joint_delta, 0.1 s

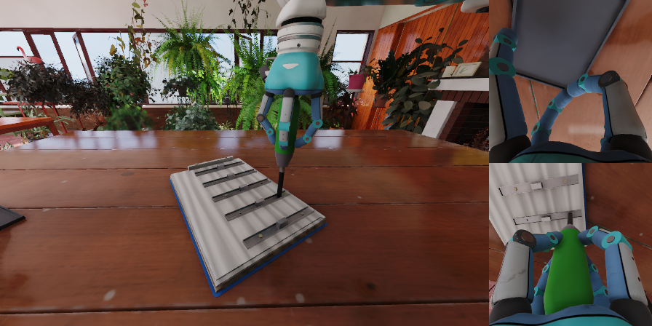R joints 84 66 -72 124 -85 85 31, 386 -217 140, 1 0 -100, -71 -71 -1, 26, tips 0 -20 122, 20 0 122, 0 19 122, -20 0 122. L joints 72 58 -73 67 -90 79 -132, 569 387 31, 0 0 -100, -91 -41 0, 0, tips 0 5 111, 75 0 122, 0 -6 111, -85 0 118. Torso joints 361. Base. Head -24 25. Camera 162 -37 225, 83 -37 -42, -40 -92 0

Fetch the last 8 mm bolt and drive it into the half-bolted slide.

R498499498500498499499485t501530479i460499466m505461468r538499469 L500499500499500500500500t500495496i501500500m500510492r500500500 B500500500 E499500
